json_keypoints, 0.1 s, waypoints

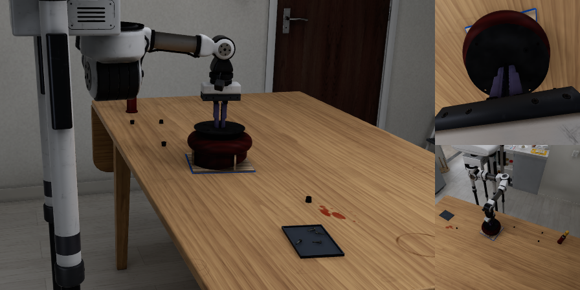R 612 353 884, 0 0 -100, -99 16 0, 7. Base. Camera 22 -1281 1347, 32 90 -29, 94 -33 3
{"arm": {"points": [611.9, 352.7, 1004.1, 625.6, 351.0, 884.1, 598.5, 355.5, 884.1]}, "base": [0.0, 0.0, 0.000]}

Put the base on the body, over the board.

{"arm": {"points": [612.9, 351.4, 993.5, 622.9, 351.0, 873.5, 603.1, 353.9, 873.5]}, "base": [0.0, -0.2, 0.000]}
